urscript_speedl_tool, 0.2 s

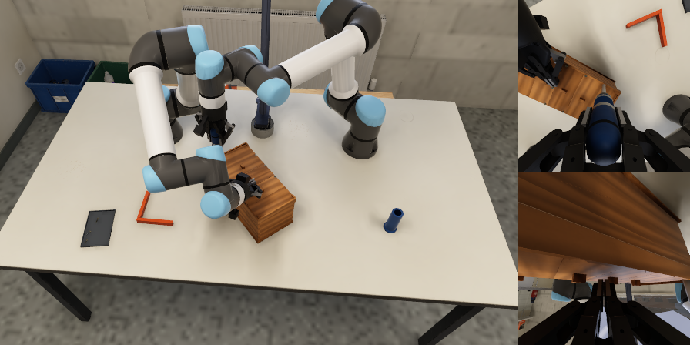R -22 1021 766, 33 62 71, -91 0 42, 2. L -133 886 854, -1 100 -1, -89 0 45, 34. Camera 1197, 0 78 63, 100 0 0

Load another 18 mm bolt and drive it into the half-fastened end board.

speedl(in_tool([0.013, 0.002, 0.010, 0.01, 0.00, -0.02]), a=5) # right
rq_move(255) # right
speedl(in_tool([0.000, 0.000, 0.000, 0.00, 0.00, 0.00]), a=5) # left
rq_move(183) # left
